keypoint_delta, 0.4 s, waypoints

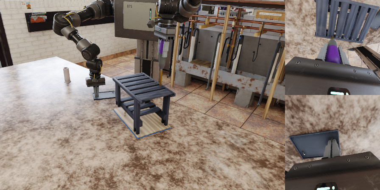R -273 609 1218, 0 100 0, -92 0 -38, 2. L 100 262 974, -4 100 -2, -42 0 91, 33. Base. Camera 624, 1 44 90, 100 -3 0

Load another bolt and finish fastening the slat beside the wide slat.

R498474507520498486530500487 L499505499516500472488500531 B500500500
